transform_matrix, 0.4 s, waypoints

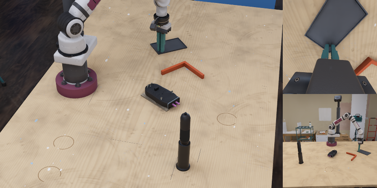R 276 347 19, 0 0 -100, 95 -31 0, 7. Camera 686 -1460 1160, -21 77 -60, 96 26 -1
matrix: 0.310 0.951 0.000 0.276 0.951 -0.310 -0.003 0.347 -0.003 0.001 -1.000 0.019; gripper: 0.007

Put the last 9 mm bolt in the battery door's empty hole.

matrix: 0.309 0.951 -0.001 0.276 0.951 -0.309 -0.004 0.354 -0.004 0.000 -1.000 0.018
